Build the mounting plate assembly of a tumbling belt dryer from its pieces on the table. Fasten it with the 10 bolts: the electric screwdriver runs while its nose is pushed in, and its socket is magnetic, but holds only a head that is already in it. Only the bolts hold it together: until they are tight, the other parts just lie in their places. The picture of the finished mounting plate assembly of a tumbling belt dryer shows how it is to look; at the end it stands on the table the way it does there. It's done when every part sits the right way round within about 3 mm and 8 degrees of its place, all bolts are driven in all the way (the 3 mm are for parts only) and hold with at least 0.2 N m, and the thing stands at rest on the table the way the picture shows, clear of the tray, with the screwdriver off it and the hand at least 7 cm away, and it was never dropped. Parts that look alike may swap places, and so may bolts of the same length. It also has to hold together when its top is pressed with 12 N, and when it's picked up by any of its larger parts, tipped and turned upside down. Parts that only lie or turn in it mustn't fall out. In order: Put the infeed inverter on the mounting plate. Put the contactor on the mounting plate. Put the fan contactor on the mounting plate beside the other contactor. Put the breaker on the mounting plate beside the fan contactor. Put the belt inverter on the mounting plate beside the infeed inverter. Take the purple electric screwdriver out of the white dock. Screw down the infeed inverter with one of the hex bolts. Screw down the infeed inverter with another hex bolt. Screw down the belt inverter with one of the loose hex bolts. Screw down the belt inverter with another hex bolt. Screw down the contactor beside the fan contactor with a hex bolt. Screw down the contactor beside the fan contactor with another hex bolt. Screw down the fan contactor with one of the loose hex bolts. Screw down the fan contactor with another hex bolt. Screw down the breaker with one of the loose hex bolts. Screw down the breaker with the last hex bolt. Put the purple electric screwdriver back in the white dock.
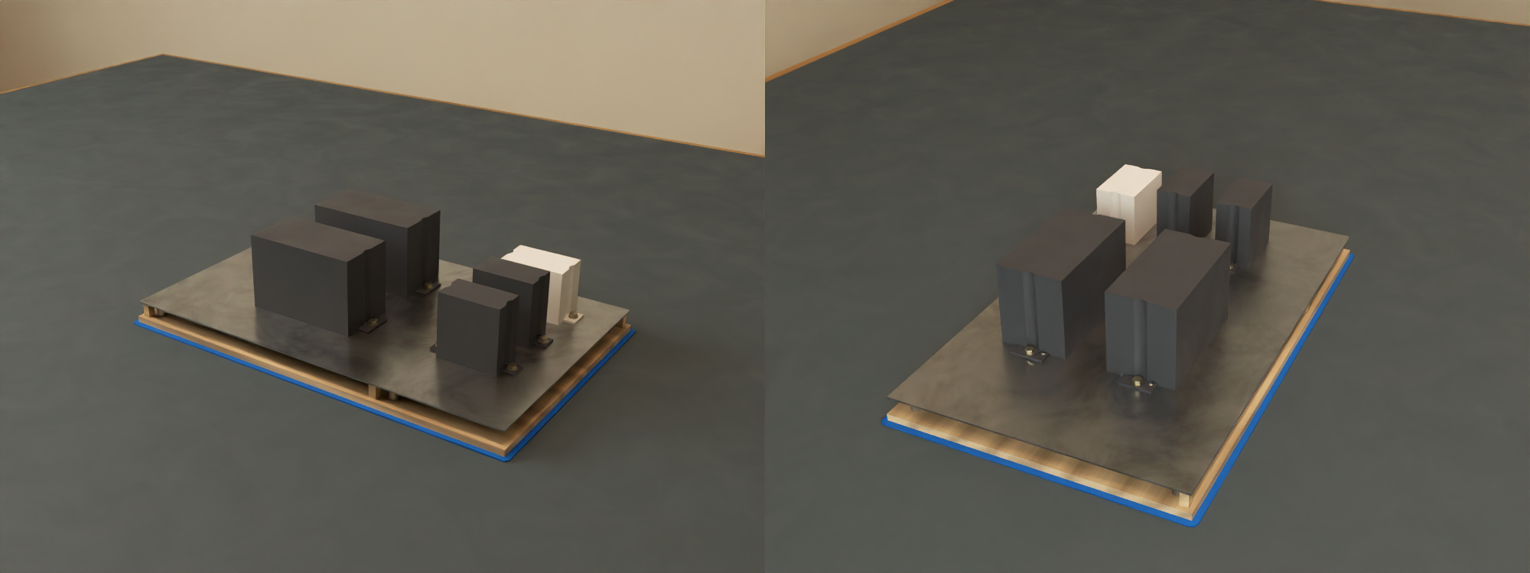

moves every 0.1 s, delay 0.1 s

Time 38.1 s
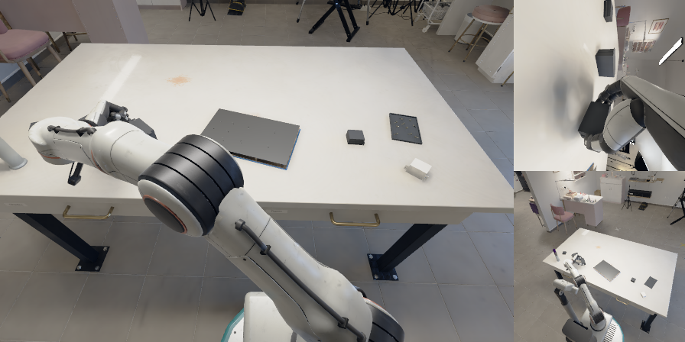C551 R404637403553565555428500570079t522515677i533616678m509616678r485560579l469560572e482564296 E500550

R504476502488500511500
R506480504484500515500
R505486505482501517500i499477497
R505491505482501518500t501543492
R505493504483501517500
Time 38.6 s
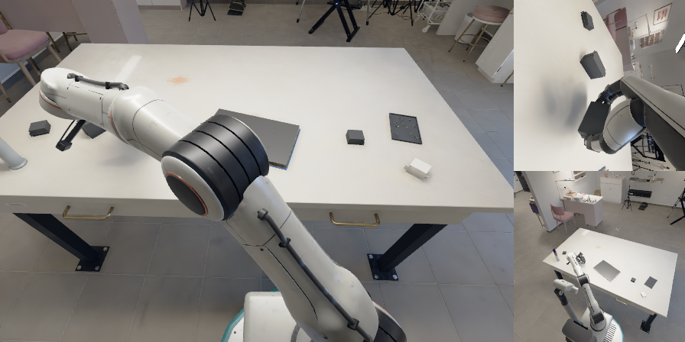C551 R405630404536586535429501570079t522515677i534615678m509616678r485560579l469560572e489558298 E500550

R505494504483501517500
R505496505482500517500
R506498505482500518500
R506500505482501518500
R506502506481502518500
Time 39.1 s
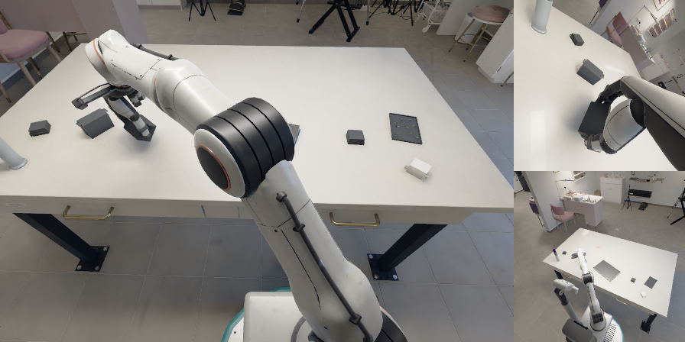C551 R405630405508600505428502570079t521515677i534615678m509616678r485560579l469560572e497557305 E500550

R506504506480501519500t503543492
R507506506479501520500
R507508506479501520500
R506511506479501520500
R506514506479502520500
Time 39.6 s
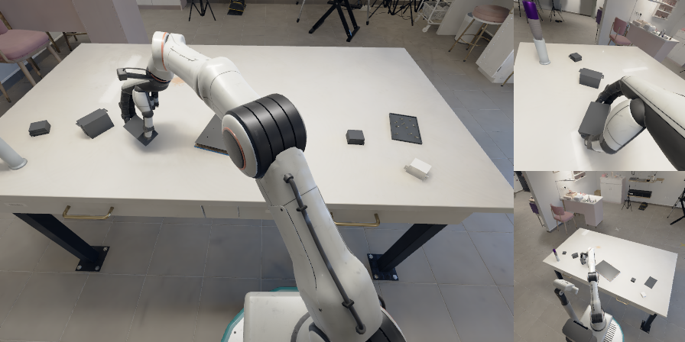C551 R406633406475592469428504569079t521515677i534615678m509616678r485560579l469560572e503563317 E500550

R505514504484502516500
R504514502490501511500
R503510500494501506500
R502507499
R501501499
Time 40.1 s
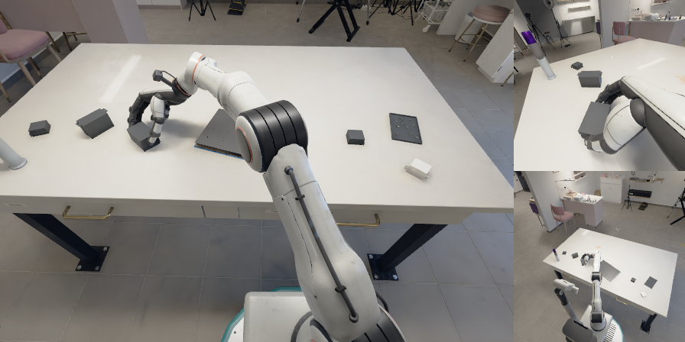C551 R407640407457576451428504570079t521515677i534615678m509616678r485560579l469560572e507572326 E500550

R501499499
Rm499479496
Rt504543492
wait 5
R501500499
R501501499
R501502499
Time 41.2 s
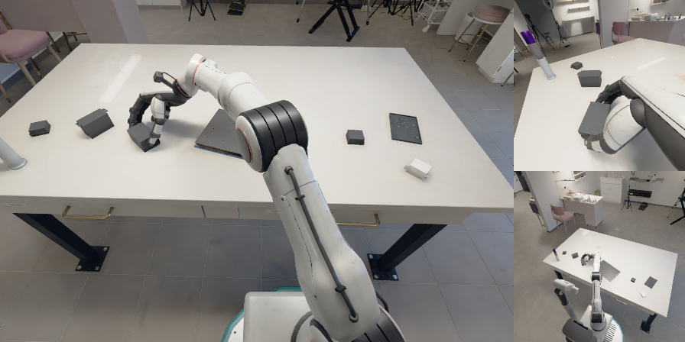C551 R407640407457576452429504570079t521515677i534615678m509616678r485560579l469560572e507572327 E500550

hold
R501503499
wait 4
Rt503539493i498480497m499481496
Rt501518499i499491500m500491499
Rt500499500i500501500m500500501
Rm500501500
Rt500499500i500502500m500502500
Rt500499500i500502500m500502500
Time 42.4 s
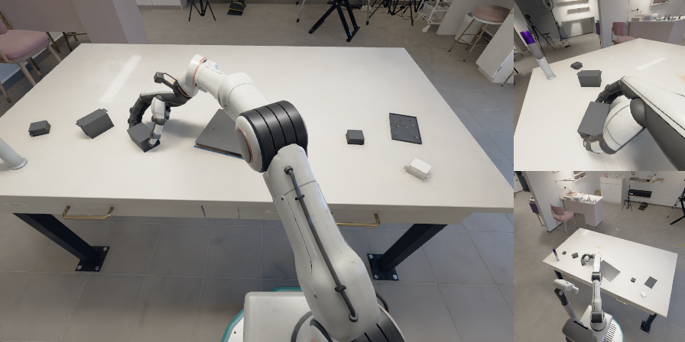C551 R407641407457576451429504570084t523512677i534617678m510618678r485560579l469560572e507572327 E500550

Rt500497500i500504500m500503500
Rt499492500i500509500m499509500r500500504l501498505
Rt499489500i499513500m499513500r500498505l500498504
Rt499492500i499509500m499510500r500497510l501497508
Rm500504500r500499506l500499505
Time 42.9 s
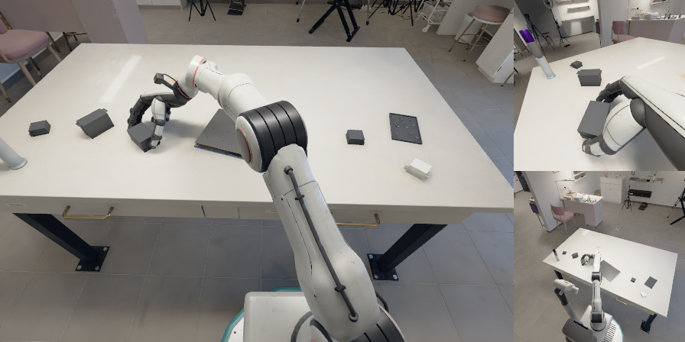C551 R407641406457576451429504570105t522503677i534629678m509629678r486559584l469558576e507572327 E500550

Rr500500505l500501504
Rt500501500r500500503l500500502
Rt500501500r500499504l501500502
Rr500500503
Rr500499502l501500502
Rl500499502
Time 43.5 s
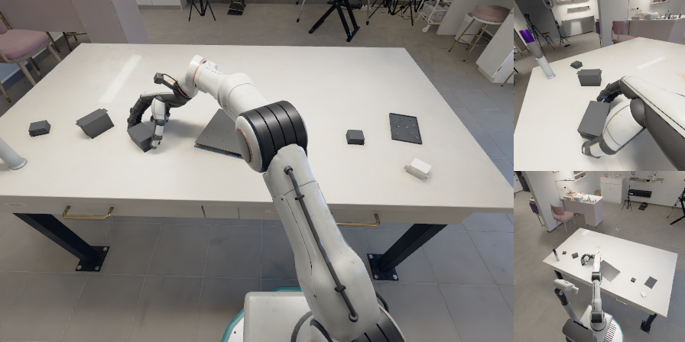C551 R407641406457576451429504570108t521502677i534630678m509631678r486558593l470557582e507572327 E500550

hold
Rl500499501
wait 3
R501497499
R502494500
R503488502
R503483503
R503477502503499497500
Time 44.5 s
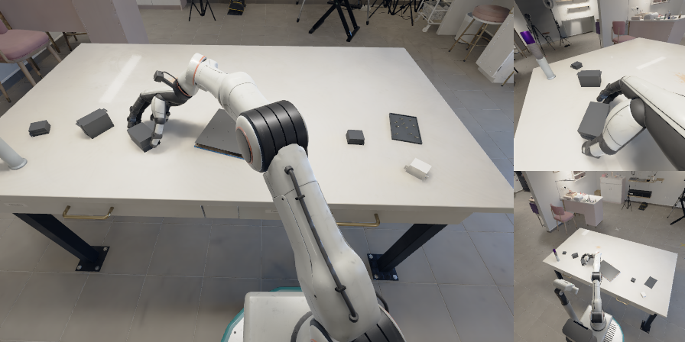C551 R407639407457576451429504570107t521502677i534630678m509631678r486557594l469556584e507572327 E500550

R503472501508499493500t500499500i500501500m500501500
R499475497513499488500
R495485492517499484500i500502500
R492493490519499482500i500501500
R492494490520499482500t500499500i500501500m500501500
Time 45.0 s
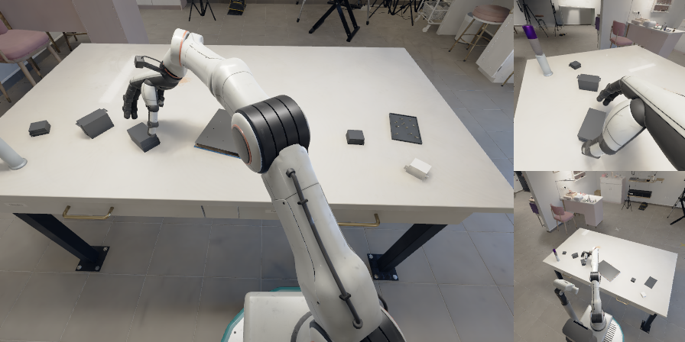C551 R408629407470589465429504570109t521501677i534631678m509632678r486557594l469556584e505565321 E500550

R492494490520499482500
R492494489520499482500i500501500m500501500
R492495489519499483500
R493496490518499483500t500499500i500501500m500501500
R493497490518499483500
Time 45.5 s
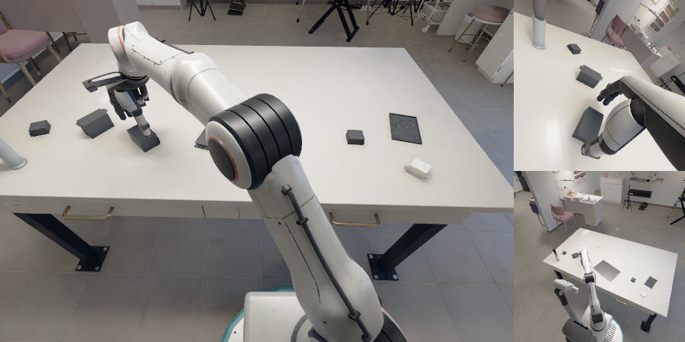C551 R405627405501600498429502570111t521500677i534633678m509633678r486557594l469556584e499557308 E500550

R493498491517499484500i500501500m500501500
R493498491517499484500
R493499491517499484500i500501500m500501500
R494500490517499484500
R494500490518499483500t500499500i500501500m500501500
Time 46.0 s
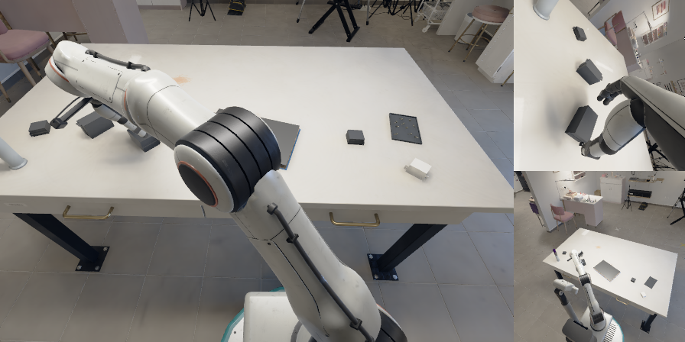C551 R403626402529591529429501570113t521499677i534634678m509634678r486557594l469556584e492557299 E500550

R493501491518499482500
R493502491518499482500
R497507494514499486500
R501512499508500492500
R504513502
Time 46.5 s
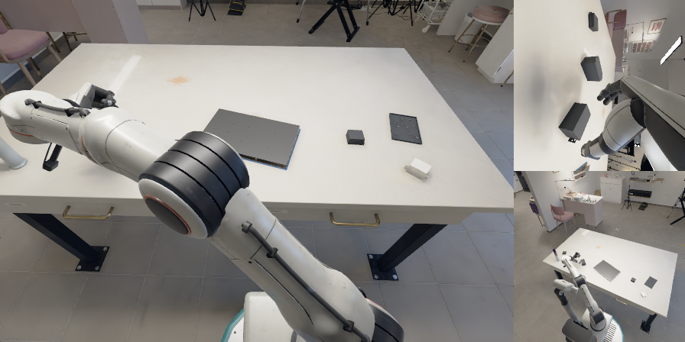C551 R401625400551567554428500569115t521498677i534635678m509634678r486557594l469556584e483561294 E500550

R504510502501500499500
hold
hold
R501499499
hold
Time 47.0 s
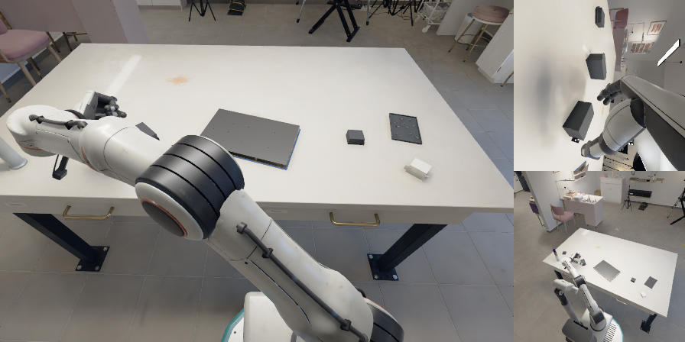C551 R402629401553564555428500569115t521498677i534635678m509634678r486557594l469556584e482562294 E500550

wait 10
R501500500
R502502501
R503507502t500502500m500499500
R503512503t500510501i500496501m500495500r500501498l501500498
R504515504t501520501i499491501m500491499r500500496l501501496
R504516504t501531500i499485501m500485499r500500496
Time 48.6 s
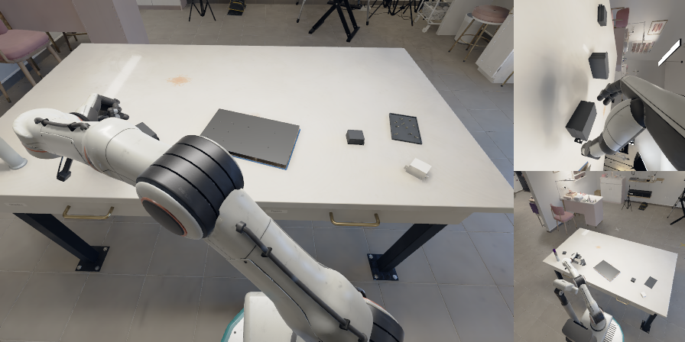C551 R402633402553564555428500569111t521501677i534634678m509633678r486557593l470556584e482563295 E500550

R505514503t500494499i500501499m500502500r500500502l500499502
R504512503t500485499r500500503l500500503
R503509502t501478498i501509498m500510500l500500503
R502505501t500492499i501503499r500500501l500500501
R502501500t500499500i500501500m500501500
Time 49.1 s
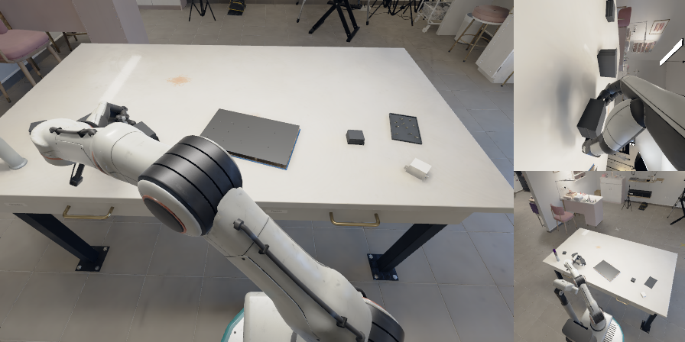C551 R404640404553564555428500569109t521501677i533631678m509631678r486557593l470556584e481564296 E500550

Rt500502500
Rt500502500
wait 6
Rt500502500
R499498501t500508501i500497500m500497500r500500499l501500499
R498498501t501517501i500492501m500492500r500501496l501500496
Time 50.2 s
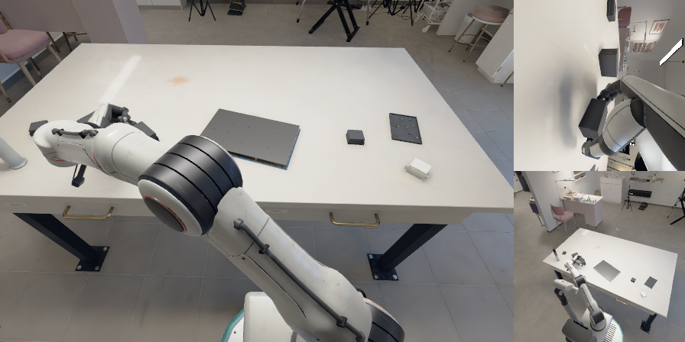C551 R404641404553564555428500569109t521502676i533632678m509632678r486557594l470556585e481564296 E500550

R498498502t501530500i499485501m500485499r500500496
R499498501501501500500t502537496i499480500m500481498r500500496l501501496
Rt499489499i500503499m500503500r500500503l500500503
R500499500500500500500t499482499m500506501r500500503l500500503
Rt499480499i501506499m500507501
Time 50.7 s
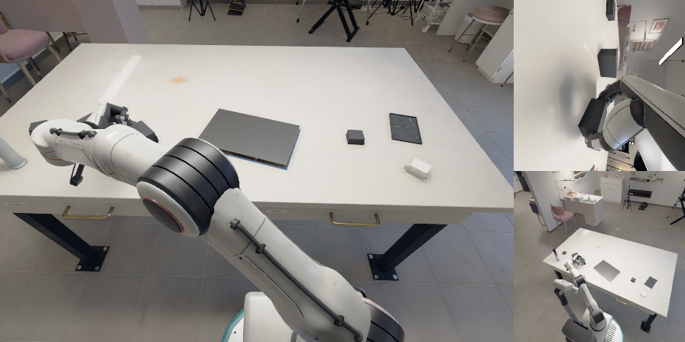C551 R403641405554564555428500570092t521511677i533625678m509625678r486557592l470556583e480566297 E500550

Rt500501500i501497500m500501500r500500502l500500502
Rt500505500m500500499
Ri500494500
Rt500504500i500495500m500501500
Rt500504500i499500500
Rt500504500
Rt500504500
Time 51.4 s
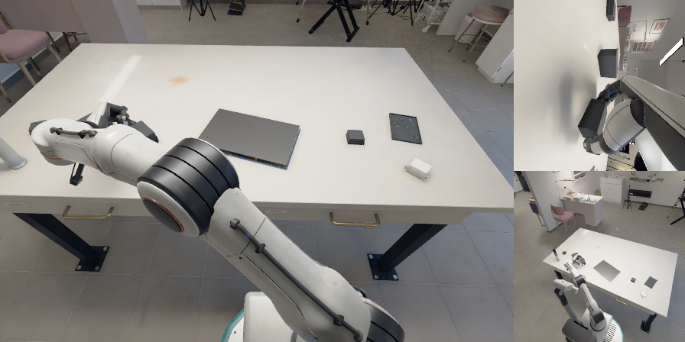C551 R403641405553564555428500570092t521512677i534622678m509628678r486557594l470556585e480566297 E500550

Rt500504500
Rt500504500
Rt500504500
hold
Rt499500500i500499500m500499500
Rt501516499i500491500m500491500r500500497l500500498
Rt502531495i499483499m499484498r500500496l501500496
Rt503541491i499479498m499480497r500500496
Rt503539492m499485498r500500496l501501496
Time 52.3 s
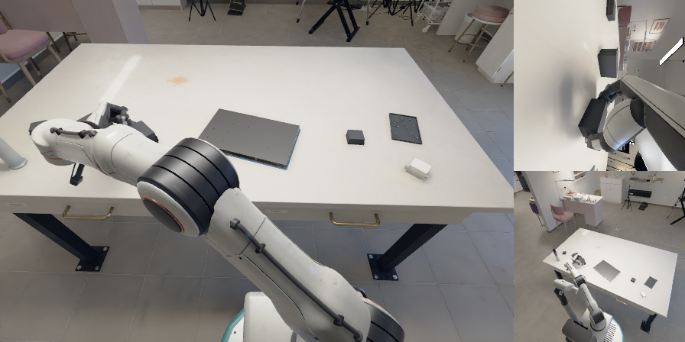C551 R403641405554564555428500570080t522520677i533621678m509622678r486557591l470556582e480566297 E500550

Rt503541491i498475498m500482497r500500496l501501496
Rr500501496
Rr500501496l500501497
Rr500501496l500501497
Rr500501496l500501497
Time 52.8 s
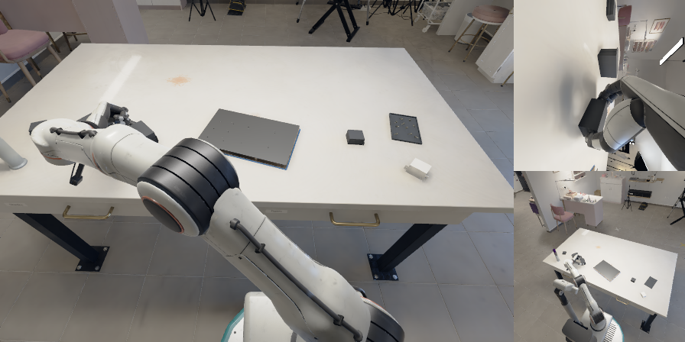C551 R403641405554564555428500570079t522521677i533621678m509621677r486558585l470557577e480566297 E500550

Rr500501496l500501497
Rl500501497
Rr499502498
Rl500501499
Rr499502499
Rr500502499
R501498499
R501496499
R501492499
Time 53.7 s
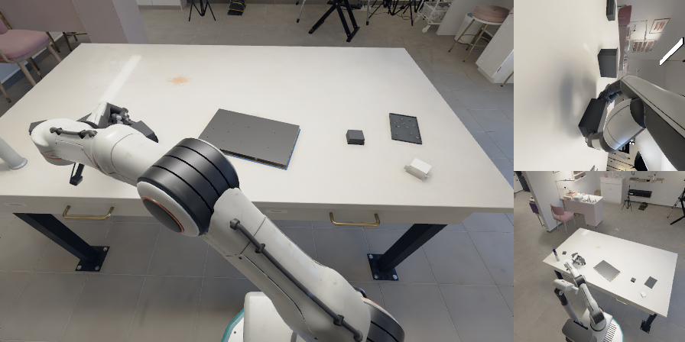C551 R403641405554564555428500570079t522521677i533621678m509621677r486561579l469560572e480566297 E500550

R501485499
R502479499500501501500
R511477502500508506500
R523479506500515512500
R530485509500519516500
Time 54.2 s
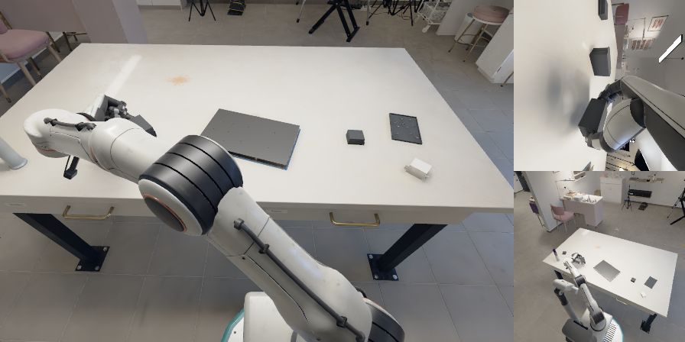C551 R405634405554566553432498573079t522521677i534621678m509621677r486561579l469560572e482564296 E500550

R530490508500521517500
R530493507500522517500
R531493507501522517500
R532494507502522516500
R533494507503523515500
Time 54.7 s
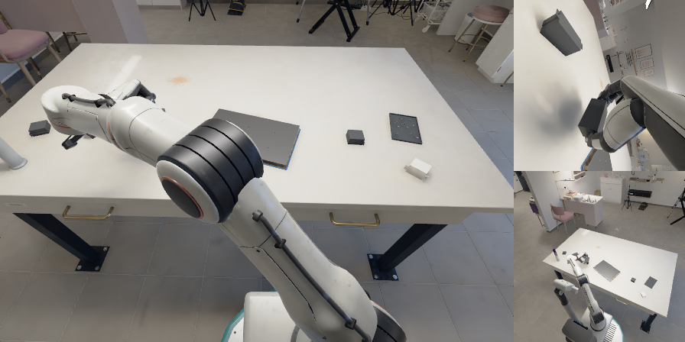C551 R420630409546582533467481593079t522521677i534621678m509621677r486561579l469560572e488559298 E500550

R532494507504523515500
R531494506504522515500
R532494506505523515500
R533494506506523514500
R533495506506523514500
